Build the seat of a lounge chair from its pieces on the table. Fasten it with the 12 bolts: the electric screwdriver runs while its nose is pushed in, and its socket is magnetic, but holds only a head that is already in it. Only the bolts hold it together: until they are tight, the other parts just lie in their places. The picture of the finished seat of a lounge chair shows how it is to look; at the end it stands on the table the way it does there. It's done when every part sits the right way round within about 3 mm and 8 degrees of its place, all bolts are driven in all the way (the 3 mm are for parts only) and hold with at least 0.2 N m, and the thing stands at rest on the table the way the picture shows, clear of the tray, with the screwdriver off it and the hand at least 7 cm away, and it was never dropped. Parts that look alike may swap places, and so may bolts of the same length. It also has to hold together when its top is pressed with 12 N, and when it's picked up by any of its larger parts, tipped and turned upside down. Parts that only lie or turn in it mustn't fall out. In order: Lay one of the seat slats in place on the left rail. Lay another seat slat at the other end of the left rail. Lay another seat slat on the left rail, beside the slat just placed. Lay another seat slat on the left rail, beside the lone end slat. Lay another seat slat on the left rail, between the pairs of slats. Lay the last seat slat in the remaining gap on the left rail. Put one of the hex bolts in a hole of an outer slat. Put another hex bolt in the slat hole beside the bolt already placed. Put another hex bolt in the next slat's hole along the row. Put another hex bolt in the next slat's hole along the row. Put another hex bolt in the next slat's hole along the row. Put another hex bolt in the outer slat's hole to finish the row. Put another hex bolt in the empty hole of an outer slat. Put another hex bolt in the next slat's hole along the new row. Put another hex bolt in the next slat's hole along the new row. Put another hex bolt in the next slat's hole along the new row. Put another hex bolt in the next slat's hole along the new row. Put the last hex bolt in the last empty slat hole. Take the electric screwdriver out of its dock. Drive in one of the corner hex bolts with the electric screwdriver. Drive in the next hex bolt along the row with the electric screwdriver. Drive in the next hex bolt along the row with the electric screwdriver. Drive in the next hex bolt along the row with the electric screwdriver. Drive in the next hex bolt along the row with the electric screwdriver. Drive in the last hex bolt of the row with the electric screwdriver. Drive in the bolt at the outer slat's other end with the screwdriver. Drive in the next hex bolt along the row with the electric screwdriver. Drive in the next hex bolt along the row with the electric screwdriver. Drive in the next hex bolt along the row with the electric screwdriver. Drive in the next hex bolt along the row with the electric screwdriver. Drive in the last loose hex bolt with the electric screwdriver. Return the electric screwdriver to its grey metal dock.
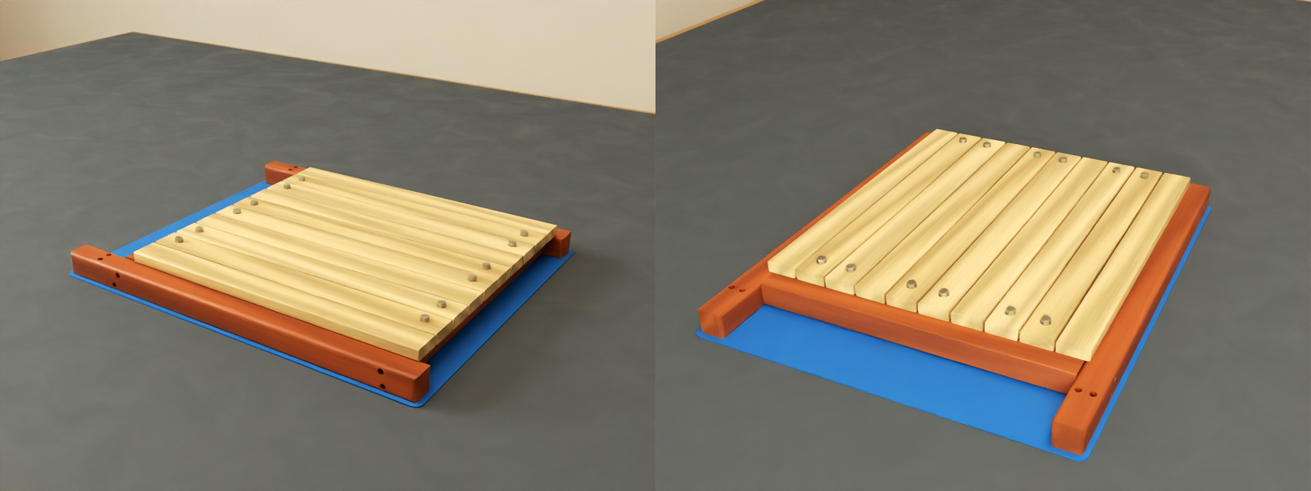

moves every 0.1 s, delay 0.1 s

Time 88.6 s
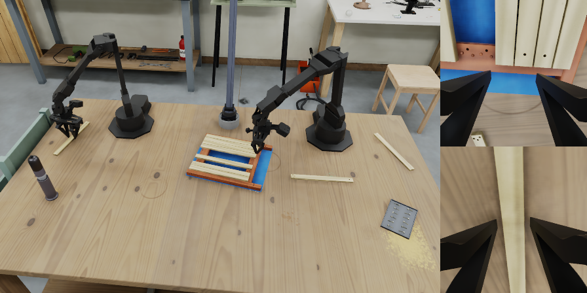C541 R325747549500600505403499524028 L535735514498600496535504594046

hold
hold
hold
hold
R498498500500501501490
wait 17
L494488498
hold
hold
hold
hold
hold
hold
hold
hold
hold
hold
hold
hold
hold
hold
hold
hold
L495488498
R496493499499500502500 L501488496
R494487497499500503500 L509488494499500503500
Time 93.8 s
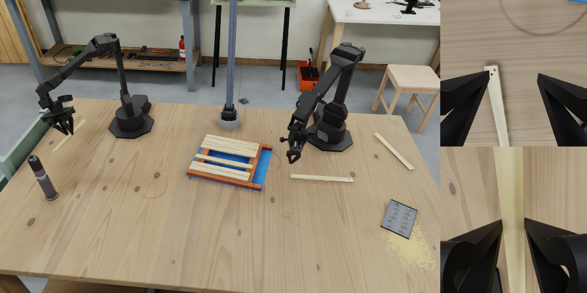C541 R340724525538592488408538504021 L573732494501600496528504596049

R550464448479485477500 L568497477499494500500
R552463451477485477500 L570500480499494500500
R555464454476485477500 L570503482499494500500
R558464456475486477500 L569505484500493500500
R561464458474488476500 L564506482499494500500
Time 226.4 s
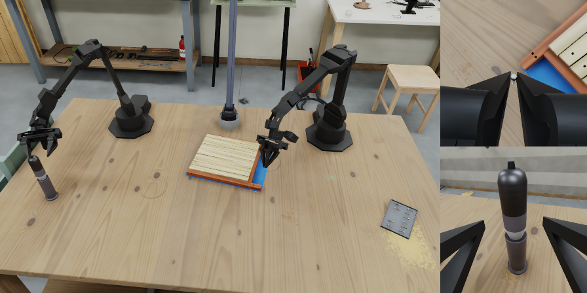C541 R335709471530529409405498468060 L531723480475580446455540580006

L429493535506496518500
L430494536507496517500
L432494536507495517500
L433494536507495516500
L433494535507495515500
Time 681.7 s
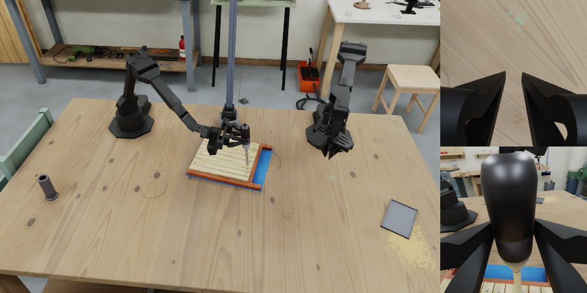C541 R524703495598514486487495401036 L596713478502600495557494418016

hold
R500485499499500496500
hold
hold
hold
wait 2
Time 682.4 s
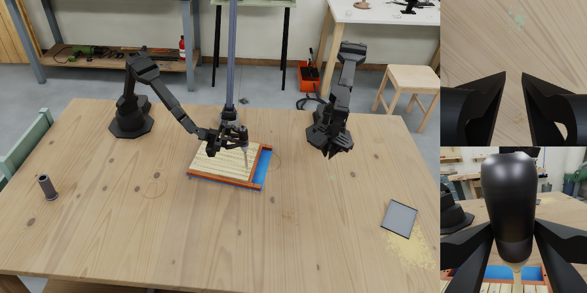C541 R524703494598513486486496401036 L596713478502600495557494418016

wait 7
R501486501
R503487503499499497500
R503489504
R504491505
R504491506
hold
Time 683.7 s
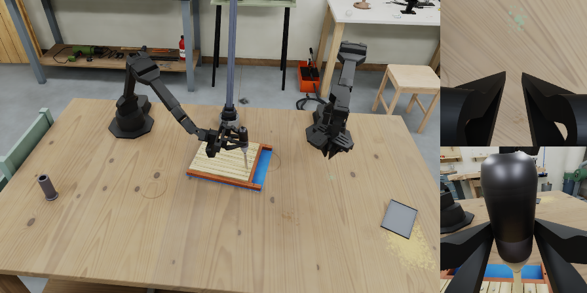C541 R524704494598513486486496401036 L596713478502600495557494418016

R504487504498498496500
R505485501498499496500
R505485500
R506485499
R506485499498499497500
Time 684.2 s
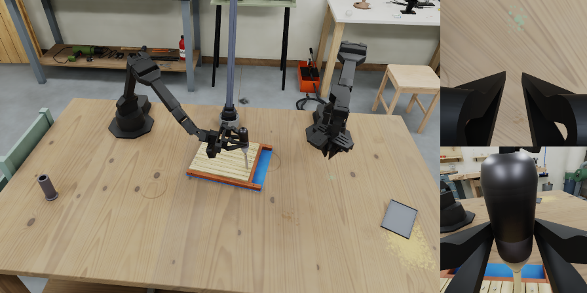C541 R524705495598513486487496401036 L596713478502600495557494418016

hold
R505486500
R505486501
hold
hold
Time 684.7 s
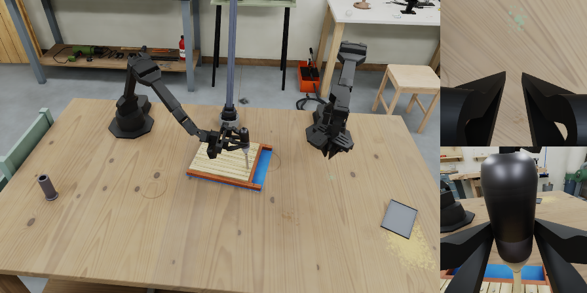C541 R525705494598513487487496401036 L596713478502600495557494418016

R505486501
hold
R506486501
R507486500
R509486500499500500500
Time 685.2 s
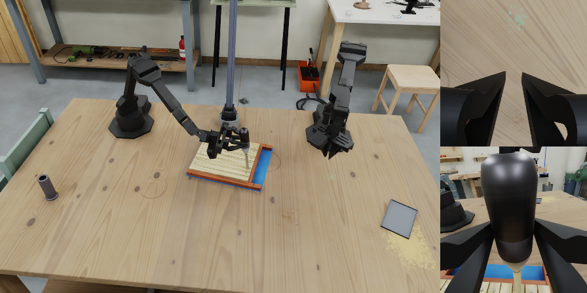C541 R525705494598513486487496401036 L596713478502600495557494418016

R511486500499500502500
R513487500499500504500
R514487501499499505500
R514488501499499505500
R513487501498499505500
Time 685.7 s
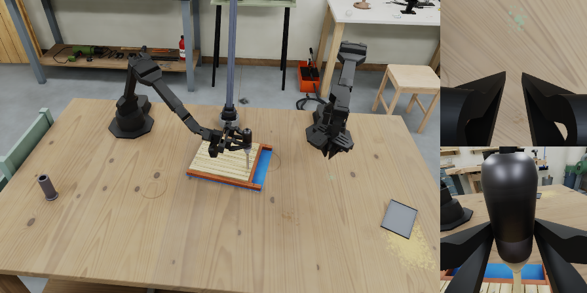C541 R528706493597521486486497401036 L596713478502600495557494418016

R511487502498499503500
hold
hold
hold
hold
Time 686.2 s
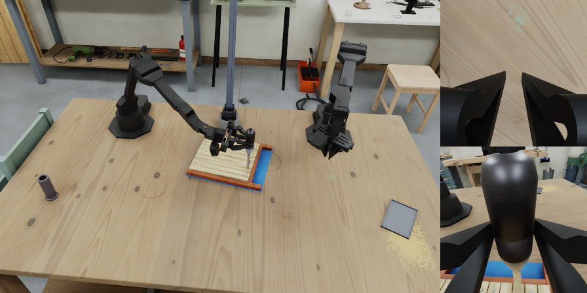C541 R529706493596526486486496401036 L596713478502600495557494418016

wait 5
R504490502
R502498503499499499500
R500506503500499501500
R500510504500499502500
R500512503
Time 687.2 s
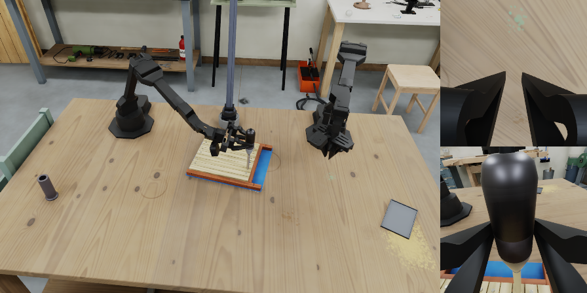C541 R529706493596526486487496401036 L596713478502600495557494418016

R500511503
hold
hold
R500509504
hold
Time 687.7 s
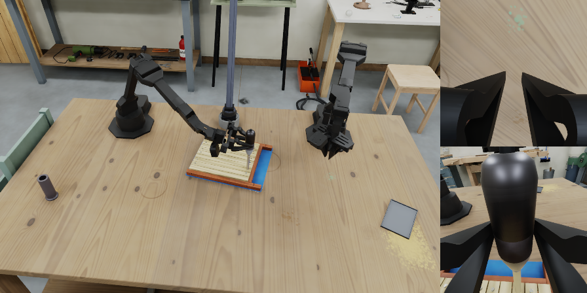C541 R529707493596526486487496401036 L596713478502600495557494418016

R499509504
hold
hold
hold
hold
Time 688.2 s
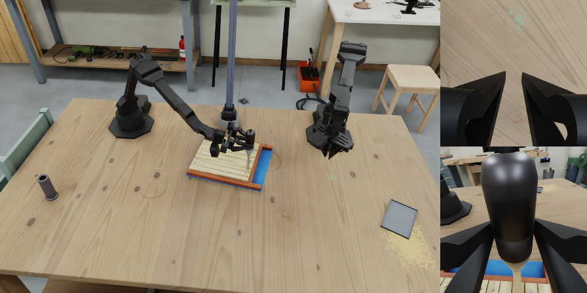C541 R529707493596525486487496401036 L596713478502600495557494418016

hold
hold
hold
hold
hold
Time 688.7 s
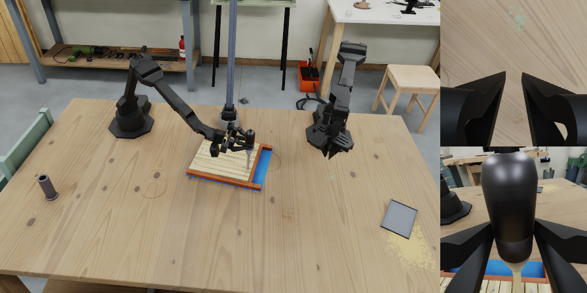C541 R529707493596525486487496401036 L596713478502600495557494418016

hold
R500508503501500502500
R500507502
R500506502
R500505501
